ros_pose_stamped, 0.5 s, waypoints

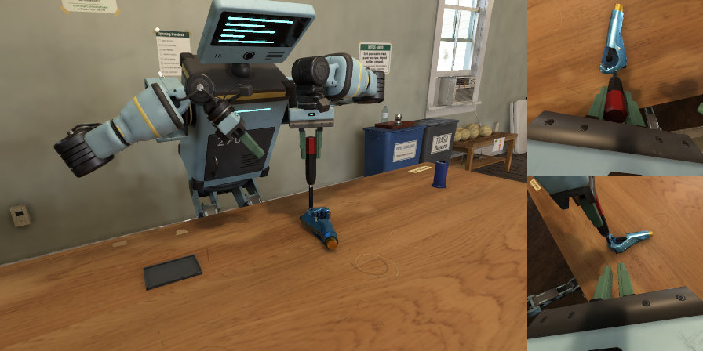R 442 -102 975, 27 58 -77, 91 -42 0, 12. L 483 33 957, 0 1 -100, -49 -87 -1, 28. Base. Camera 1115 -439 1143, -85 44 -29, 47 88 -5
right_pose: {position: {x: 0.4424, y: -0.1016, z: 0.9746}, orientation: {x: -0.793, y: -0.505, z: -0.286, w: 0.184}}
right_gripper: {position: 0.0116}
left_pose: {position: {x: 0.4834, y: 0.0331, z: 0.9573}, orientation: {x: -0.967, y: 0.256, z: 0.001, w: 0.004}}
left_gripper: {position: 0.0276}
base: {forward: 0.0000, left: 0.0000, turn_left: 0.000}

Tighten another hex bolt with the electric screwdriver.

right_pose: {position: {x: 0.4431, y: -0.1016, z: 0.9741}, orientation: {x: -0.794, y: -0.504, z: -0.285, w: 0.184}}
left_pose: {position: {x: 0.4836, y: 0.0317, z: 0.9522}, orientation: {x: -0.966, y: 0.257, z: -0.002, w: 0.000}}
left_gripper: {position: 0.0015}
base: {forward: 0.0001, left: -0.0001, turn_left: 0.000}
